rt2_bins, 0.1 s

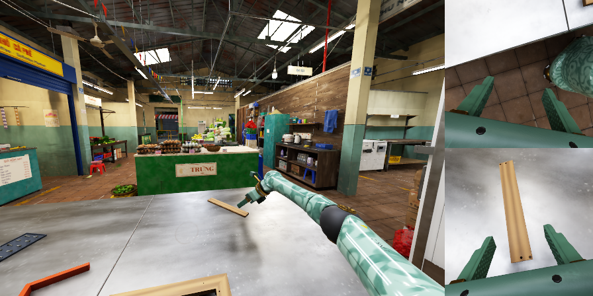R 712 -616 65, 70 12 -71, 16 -99 0, 72. L 424 326 133, 10 -18 -98, -87 -50 0, 72. Base. Head -41 8. Camera 249 -61 444, 74 -65 -14, -66 -75 0

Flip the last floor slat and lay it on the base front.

0 128 128 128 129 127 128 88 128 128 128 128 128 128 87 128 128 128 128 128
